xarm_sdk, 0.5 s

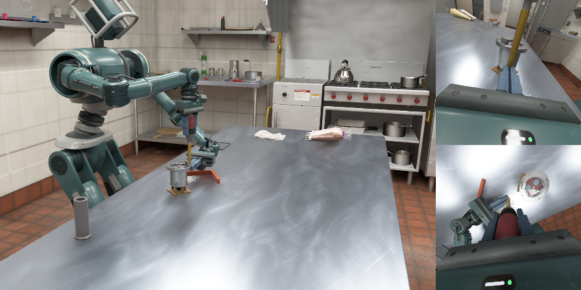R 481 -106 214, 2 -1 -100, -32 -95 0, 36. L 481 -96 69, -6 -99 -12, -100 7 0, 2. Base. Camera 1095 -1598 553, -31 92 -24, 95 32 1
right.set_servo_cartesian([481.0, -106.2, 214.5, 179.8, -1.0, -18.9])
right.set_gripper_position(276)
left.set_servo_cartesian([480.7, -96.5, 69.3, 179.0, -83.2, -92.7])
left.set_gripper_position(19)
base.move(0.0, 0.0, 0.0)

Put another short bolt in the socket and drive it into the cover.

right.set_servo_cartesian([480.7, -106.3, 215.5, 179.7, -1.1, -19.0])
right.set_gripper_position(0)
left.set_servo_cartesian([480.7, -96.6, 70.2, 178.9, -83.2, -92.6])
left.set_gripper_position(26)
